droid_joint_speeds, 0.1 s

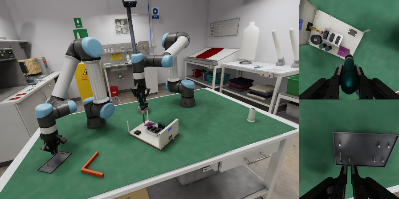R joints -52 0 142 146 100 68, 353 -641 808, -10 -16 -98, 87 -50 -1, 8. L joints 52 5 102 107 90 19, 273 -66 993, 0 0 -100, -54 -84 0, 30. Camera 1167 -251 1360, -89 24 -38, 29 95 -8

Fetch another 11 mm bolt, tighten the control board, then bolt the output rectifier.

[0.00, 0.05, 0.01, 0.07, 0.00, 0.00, 0.89, 0.00, 0.01, 0.03, 0.03, 0.00, 0.00, 0.77]
